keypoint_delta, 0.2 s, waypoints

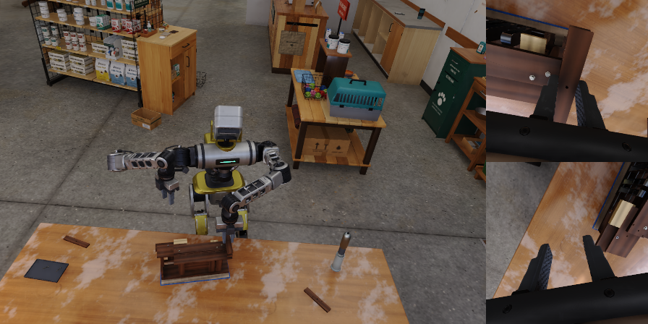R -247 1046 1144, 0 100 0, 68 0 -73, 41. L 23 1154 1026, 0 100 0, 98 0 18, 23. Base. Camera 1346, 4 58 81, 100 -8 0

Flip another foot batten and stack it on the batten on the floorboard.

R499500500501500500502500500 L499506501477501494522500503 B500500500
